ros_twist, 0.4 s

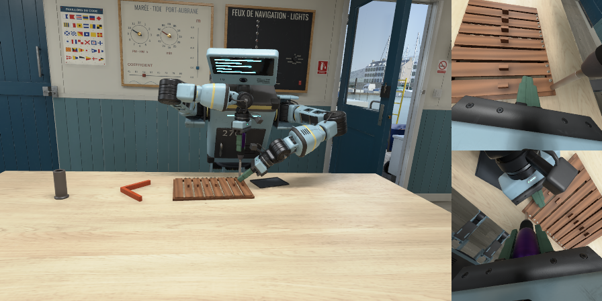R 394 -42 913, 0 -1 -100, 87 -50 0, 34. L 452 -44 789, -13 -74 -66, -98 18 -1, 0. Base. Camera 1620 -242 1194, -97 11 -23, 10 99 4

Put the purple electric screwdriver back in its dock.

right_twist: {linear: {x: 0.000, y: -0.008, z: 0.055}, angular: {x: 0.00, y: 0.00, z: 0.00}}
right_gripper: {position: 0.000}
left_twist: {linear: {x: -0.001, y: -0.001, z: 0.010}, angular: {x: 0.00, y: 0.00, z: 0.00}}
left_gripper: {position: 0.000}
cmd_vel: {linear: {x: 0.000, y: 0.000}, angular: {z: 0.000}}
